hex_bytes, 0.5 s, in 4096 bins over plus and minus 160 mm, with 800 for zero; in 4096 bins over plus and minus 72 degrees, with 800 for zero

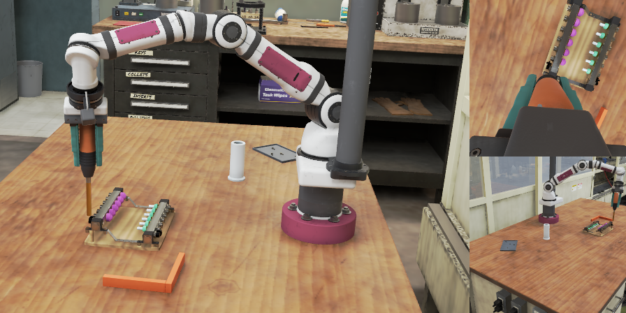R -278 464 1336, -4 96 28, 99 0 15, 32. Camera 652, 1 31 95, 100 -5 0

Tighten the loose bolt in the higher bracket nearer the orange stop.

78E980849800800800FFF
